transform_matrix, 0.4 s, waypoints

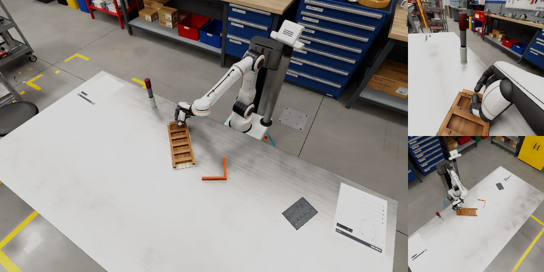R 434 -287 809, 32 -33 -89, -73 -68 -1, 0, tips 25 51 155, 26 81 157, 10 64 91, -15 60 81, -31 59 74. Base. Camera 1155 350 1847, -53 -32 -78, -52 86 0
matrix: 0.603 -0.729 0.324 0.434 -0.648 -0.684 -0.334 -0.287 0.465 -0.008 -0.885 0.809; gripper: 0.000; thumb: 0.025 0.051 0.155; index: 0.026 0.081 0.157; middle: 0.010 0.064 0.091; ring: -0.015 0.060 0.081; little: -0.031 0.059 0.074
base: 0.000 0.000 0.000

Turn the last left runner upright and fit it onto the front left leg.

matrix: 0.592 -0.735 0.331 0.434 -0.652 -0.678 -0.340 -0.286 0.474 -0.015 -0.880 0.799; thumb: 0.024 0.055 0.153; index: 0.026 0.078 0.155; little: -0.030 0.059 0.074
